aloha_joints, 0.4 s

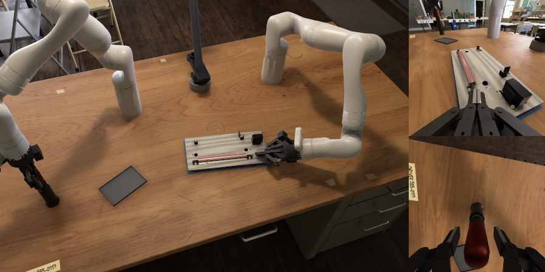R joints -26 35 31 91 -20 60 -18, 408 -678 163, 0 0 -100, -99 -17 0, 60. L joints -9 70 -15 79 -40 77 146, 470 94 46, -47 -78 -41, -86 52 0, 0. Camera 1155 -357 1109, -60 20 -77, 31 95 0
[-0.155, 1.222, -0.261, 1.383, -0.703, 1.349, 2.547, 0.00, -0.446, 0.605, 0.544, 1.585, -0.345, 1.051, -0.315, 0.70]

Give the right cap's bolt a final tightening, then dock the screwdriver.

[-0.155, 1.222, -0.261, 1.383, -0.703, 1.349, 2.547, 0.00, -0.448, 0.613, 0.539, 1.598, -0.352, 1.027, -0.310, 0.70]
